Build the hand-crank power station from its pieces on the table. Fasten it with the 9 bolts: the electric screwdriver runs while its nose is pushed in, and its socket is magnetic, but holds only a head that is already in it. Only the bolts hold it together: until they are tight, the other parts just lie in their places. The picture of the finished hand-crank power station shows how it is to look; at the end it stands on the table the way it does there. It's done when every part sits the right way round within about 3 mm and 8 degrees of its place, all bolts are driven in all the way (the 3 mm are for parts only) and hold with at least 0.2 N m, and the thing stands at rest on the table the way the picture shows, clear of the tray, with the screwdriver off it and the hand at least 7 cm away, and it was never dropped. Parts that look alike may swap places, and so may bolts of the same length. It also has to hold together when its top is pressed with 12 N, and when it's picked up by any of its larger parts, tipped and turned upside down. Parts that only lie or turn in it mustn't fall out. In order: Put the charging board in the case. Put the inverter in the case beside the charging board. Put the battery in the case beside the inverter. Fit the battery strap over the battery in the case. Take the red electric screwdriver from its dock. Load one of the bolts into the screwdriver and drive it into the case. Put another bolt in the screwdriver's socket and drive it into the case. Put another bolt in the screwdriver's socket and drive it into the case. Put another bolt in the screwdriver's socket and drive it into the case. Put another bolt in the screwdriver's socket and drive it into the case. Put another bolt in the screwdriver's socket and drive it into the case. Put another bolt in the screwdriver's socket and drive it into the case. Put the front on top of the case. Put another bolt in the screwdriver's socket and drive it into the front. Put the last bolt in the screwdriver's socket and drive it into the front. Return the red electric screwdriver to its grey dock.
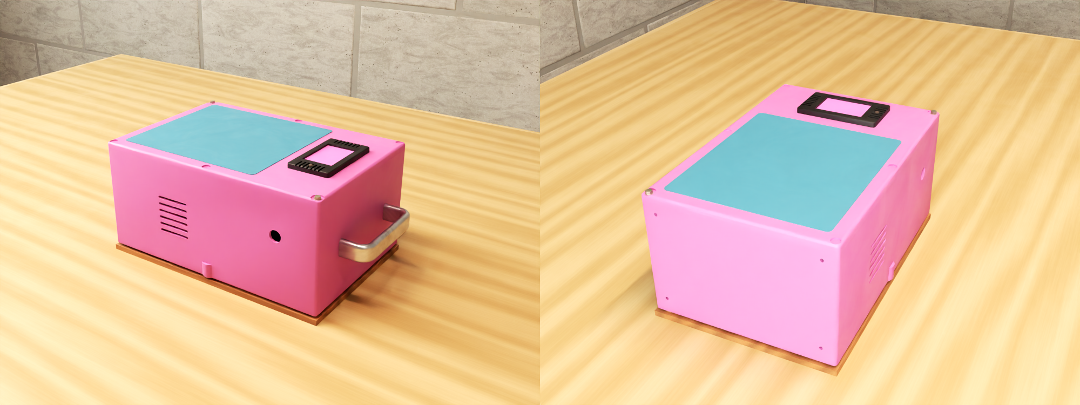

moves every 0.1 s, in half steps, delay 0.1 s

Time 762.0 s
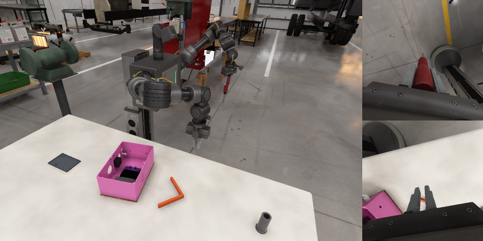C532 R530664455501600500592499461012e484576420 L591632597499600501419500442034e572549654

R498500499 L501498498
R500500500 L500498500
hold
hold
hold
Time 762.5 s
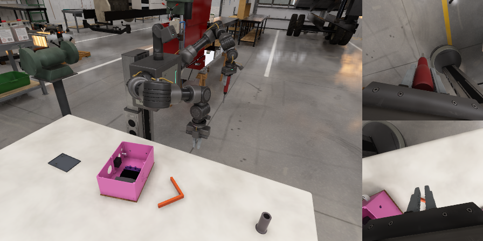C532 R530664455501600500592500461012e484576420 L591633597499600501419500442034e572549654

hold
hold
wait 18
B502500500
B509500500
B519500500
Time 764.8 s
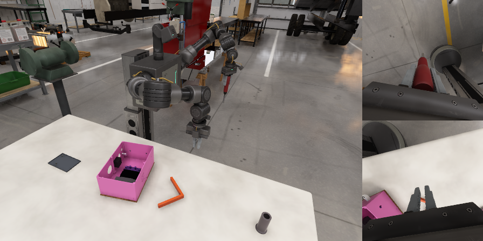C532 R530664455501600500592499461012e484576420 L591632597499600500419500442034e572549654

B531500500
B541500500
B550500500
B557500500
B561500500
